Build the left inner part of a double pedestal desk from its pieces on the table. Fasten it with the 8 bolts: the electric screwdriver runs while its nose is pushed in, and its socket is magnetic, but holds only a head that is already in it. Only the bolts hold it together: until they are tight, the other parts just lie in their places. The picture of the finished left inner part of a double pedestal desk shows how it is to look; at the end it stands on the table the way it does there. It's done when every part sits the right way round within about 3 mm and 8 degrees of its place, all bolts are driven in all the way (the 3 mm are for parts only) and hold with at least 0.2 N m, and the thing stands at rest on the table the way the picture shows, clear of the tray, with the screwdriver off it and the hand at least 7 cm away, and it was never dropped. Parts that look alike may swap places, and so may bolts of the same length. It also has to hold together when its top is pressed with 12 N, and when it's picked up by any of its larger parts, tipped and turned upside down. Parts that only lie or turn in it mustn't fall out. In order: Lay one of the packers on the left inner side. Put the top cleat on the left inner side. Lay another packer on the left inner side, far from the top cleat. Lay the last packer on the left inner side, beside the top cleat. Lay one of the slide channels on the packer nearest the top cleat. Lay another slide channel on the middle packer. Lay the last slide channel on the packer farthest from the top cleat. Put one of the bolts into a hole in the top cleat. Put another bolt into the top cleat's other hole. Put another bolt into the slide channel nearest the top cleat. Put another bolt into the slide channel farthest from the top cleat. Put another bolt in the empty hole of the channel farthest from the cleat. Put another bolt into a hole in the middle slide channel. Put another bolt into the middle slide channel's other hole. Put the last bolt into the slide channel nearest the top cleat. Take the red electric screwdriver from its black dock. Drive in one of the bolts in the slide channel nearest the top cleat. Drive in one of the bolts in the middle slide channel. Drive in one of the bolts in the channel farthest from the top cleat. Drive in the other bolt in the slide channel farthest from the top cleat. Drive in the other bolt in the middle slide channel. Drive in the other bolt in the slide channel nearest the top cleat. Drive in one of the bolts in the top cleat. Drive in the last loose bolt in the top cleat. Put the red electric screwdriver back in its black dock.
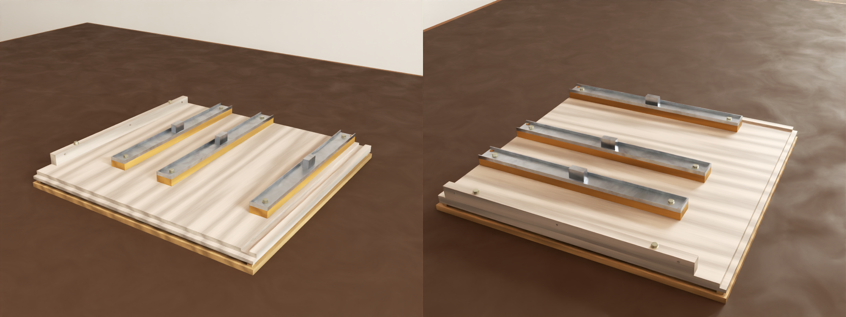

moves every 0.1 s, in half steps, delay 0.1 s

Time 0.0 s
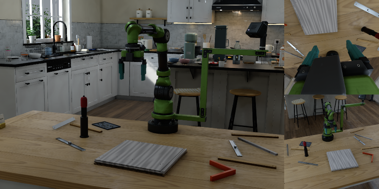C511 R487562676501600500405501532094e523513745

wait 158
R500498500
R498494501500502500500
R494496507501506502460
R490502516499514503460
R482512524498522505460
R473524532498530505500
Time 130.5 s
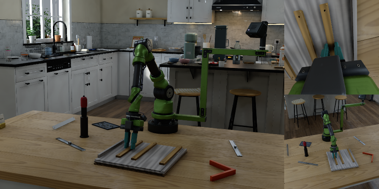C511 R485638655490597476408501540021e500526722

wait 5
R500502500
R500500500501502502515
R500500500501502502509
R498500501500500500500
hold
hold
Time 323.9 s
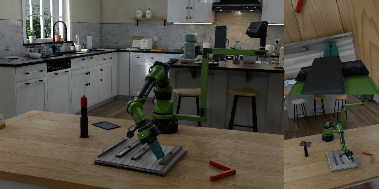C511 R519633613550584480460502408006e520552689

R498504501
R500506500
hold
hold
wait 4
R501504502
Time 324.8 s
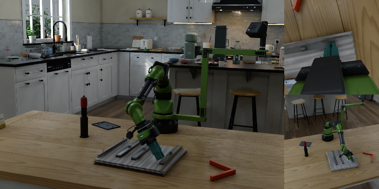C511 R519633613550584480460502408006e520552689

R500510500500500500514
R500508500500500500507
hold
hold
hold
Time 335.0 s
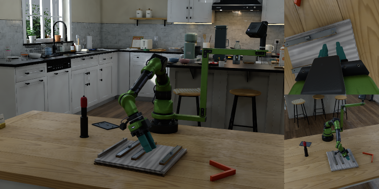C511 R507627623546586476452501412030e517543695

R426488568504518505500e491466533
R426492574504518505500
R429496579504520505500
R431500583505520506500
R436502585505520506500
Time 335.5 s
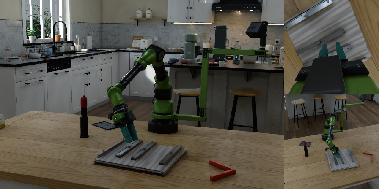C511 R487625643537588471436501423030e514533705

R441502587504520505500
R442500589506520504500e494480529
R445500590507520506500
R452500591507520506500
R454498592507522506500
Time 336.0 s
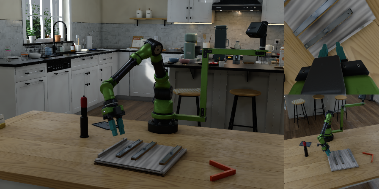C511 R470625670525592469421501439030e511525716

R456498591507524506500
R460498594506524504500
R465500596508524503500
R469500598509526505500e504486527
R474498600509528505500
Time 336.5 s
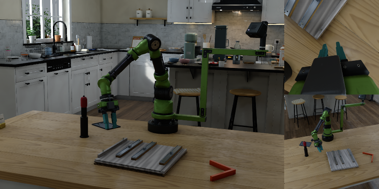C511 R460624696514595470409501459030e511520726

R478498601511530504500
R482500603512530501500
R486502603510530502500
R492504601511532504500
R496506601512532501500
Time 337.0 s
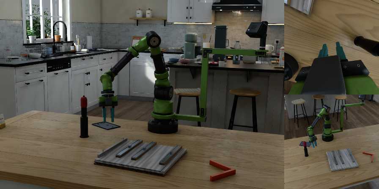C511 R456624722505597476401501484030e511517733

R499504602513534500500e501496513
R500506604513534500500
R502512603513534499500
R504522599513534499500
R507532585511530499500
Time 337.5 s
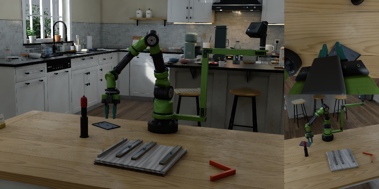C511 R456627750498599486401501517030e511516738

R508538569508524498500
R508536549508518498500
R505528531506512499500e467516487
R502518514
R501510506
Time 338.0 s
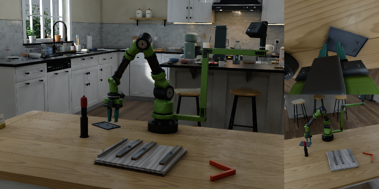C511 R458635764498600493406500534030e500520735

R501504502500500500500
hold
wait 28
R500500500500500500482
R500506500
R501516502500502500500
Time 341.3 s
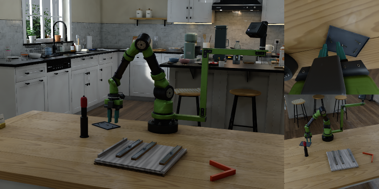C511 R458637765498600493406500534030e498521735

R502522504
R500524504502502499500
R499520503
R500514500
R500510500
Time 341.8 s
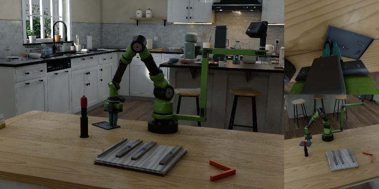C511 R458642765498600494407500536012e493524735

R500506500
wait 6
R500500500
R500500500500500500488
hold
hold
hold
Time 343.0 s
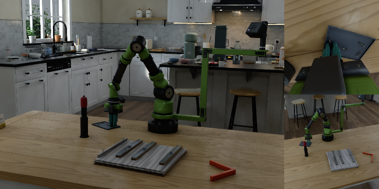C511 R458643765498600494407500536007e493524735

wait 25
R500498500
R500492500
R504484498500502500500
R509470491501504497500
R517458483503508492500
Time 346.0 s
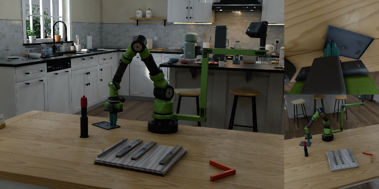C511 R459640765498600494407500537006e497522734

R526452475506512489500
R538448467508516485500e570486474
R550452455510522478500
R558460444512528474500
R567472436515530471500e553516442
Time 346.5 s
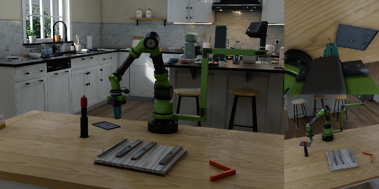C511 R468627755512599500414510551006e515519727

R573482429516532468500
R575486425515534466500
R576488421515534466500e534526451
R575488419515534466500
R573488420515536466500
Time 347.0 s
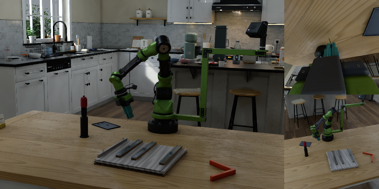C511 R486622738538592507436521574006e525524715

R576488421515536466500e520520473
R577490418516536468500
R578492417516536468500
R578494417515536466500e516518477
R578494415515536466500
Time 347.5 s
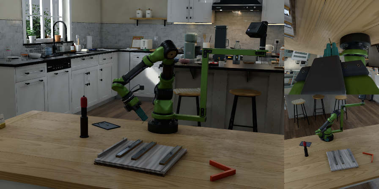C511 R509619714567574502474521594006e532530706

R574496413513536467500
R575498414513536467500e519526474
R574500417515536466500
R574504417515536466500
R571506416516536468500
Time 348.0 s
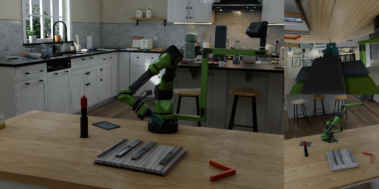C511 R527618693584554489507510599006e537535701

R568510418514536469500
R559514424513532472500
R549518440511526477500e520530482
R538520454509522482500e508520488
R524520467506516489500
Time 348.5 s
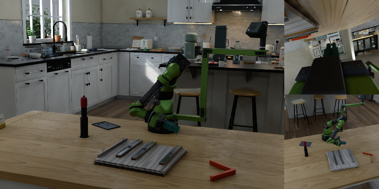C511 R545622672589532468537490593006e545545695

R512518479503510492500
R504514489
hold
R500504500
R500502500
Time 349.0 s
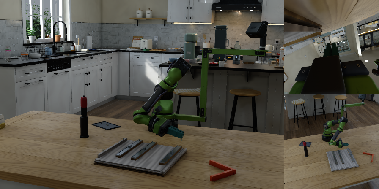C511 R547625668589528463542486590006e545548692

hold
hold
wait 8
R496502491
R490504478
R486506469
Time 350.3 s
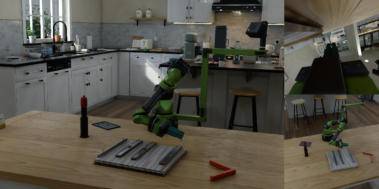C511 R546626667589528463542486590006e545549692

R485508467
R488506475
R493506485
R497506493
R498506496
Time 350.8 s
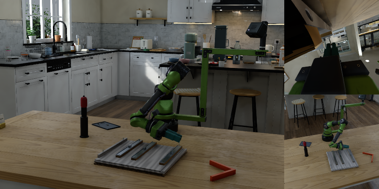C511 R543628660589528463542486590006e543553689

R499508498
R500508500
R501506502
R500506500
R500504500
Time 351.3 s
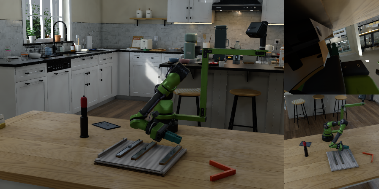C511 R543629660589528463542486590006e543554689

R500502500
hold
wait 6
R500502500
R500506500
R498508501500500500515
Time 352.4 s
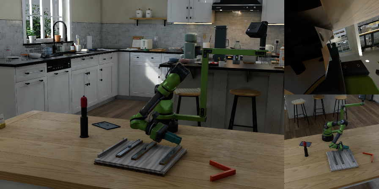C511 R543630660589528463542486590006e543555688

R498504501500500500507
hold
R500500500
hold
hold
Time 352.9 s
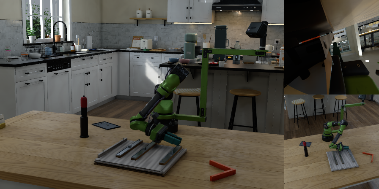C511 R543631660589528463542486590013e542555688

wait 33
R500498500
R500492500
R497484504501500502500e493478510
R492472511502500504500
R485462520504502505517
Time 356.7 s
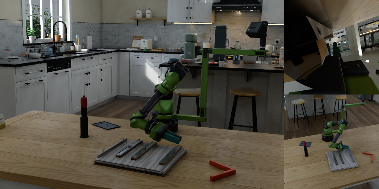C511 R542627661588530463542486590013e542551690

R478452532506502508500
R467448544508504512500
R456450553510504517500
R449456561513504518500
R446464565513506518500
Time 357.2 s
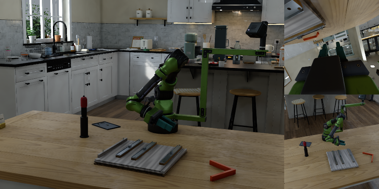C511 R532614674582544463548484587030e542536702

R445470567514506520500
R440476570516506521500
R436480572516506521500
R436482572515506524500e497480528
R436484572515506524500
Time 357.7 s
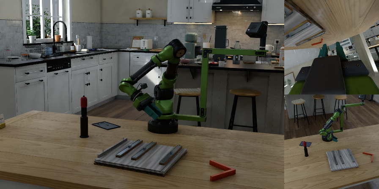C511 R516607693569564465557483581030e541526713

R435486574517506523500
R434490577517506523500
R430494577518506525500
R426498578518506525500e480504490
R427506580518506525500
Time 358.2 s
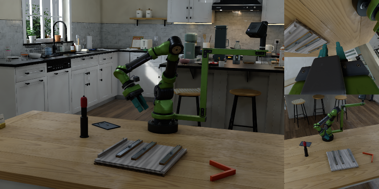C511 R498605714551582472565484574030e537524715

R430514581518506525500
R434518581515506524500
R436518581515506524500
R436520581518506525500
R433522580518506525500
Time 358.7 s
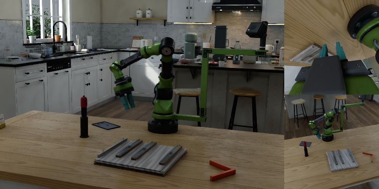C511 R482609734532593481572489568030e529526712

R433526578518506525500e442520481
R433530578517506523500
R435534574515506524500
R438538571515506522500
R439546568514506520500e429528495
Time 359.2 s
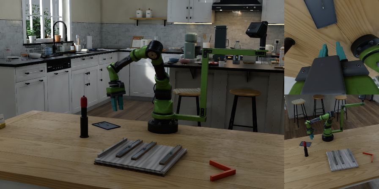C511 R463618756510599495579495561030e509531710

R445554561513506518500
R457560551512504516500
R469560539510502513500
R479552530507502510500
R483538521503502507500
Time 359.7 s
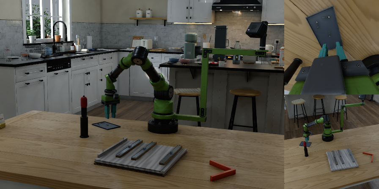C511 R454632768498600504581499558030e495537710

R490524511
R495512503
hold
hold
hold
hold
